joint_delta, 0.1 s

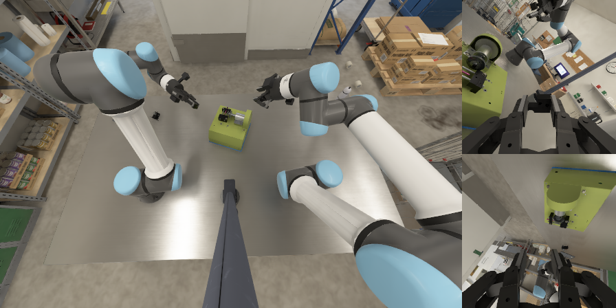R joints 11 -35 134 139 70 -54, 378 -138 339, 52 45 -73, -85 40 -36, 38. L joints -6 23 96 34 49 54, 424 168 245, -68 -73 -6, -50 40 77, 32. Camera -102 -2 840, 39 -1 -92, -3 -100 0

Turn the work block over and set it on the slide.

R606551504622546571500 L505534490393497421490
